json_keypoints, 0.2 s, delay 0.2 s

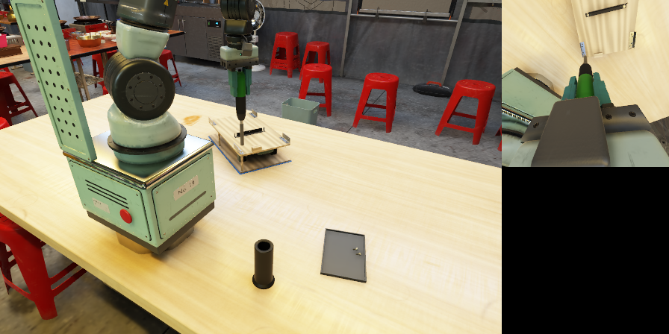R 349 -31 269, 0 0 -100, 85 -53 0, 30. Camera -430 -567 579, 72 46 -51, 54 -84 -1
{"arm": {"points": [348.7, -31.5, 389.4, 327.5, -18.1, 269.5, 369.8, -44.6, 269.4]}}

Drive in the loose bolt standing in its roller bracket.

{"arm": {"points": [348.1, -31.8, 388.1, 339.8, -25.6, 268.1, 356.7, -36.2, 268.0]}}
